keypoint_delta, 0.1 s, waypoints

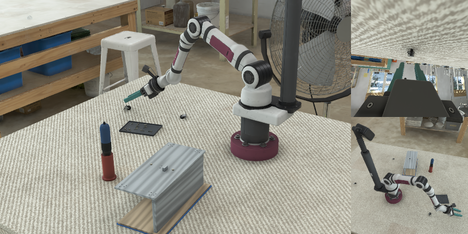R -227 834 2073, -80 50 33, -38 0 -93, 29. Camera 887, -1 41 91, 100 3 0

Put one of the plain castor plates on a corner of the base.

R500512497496499491503500505
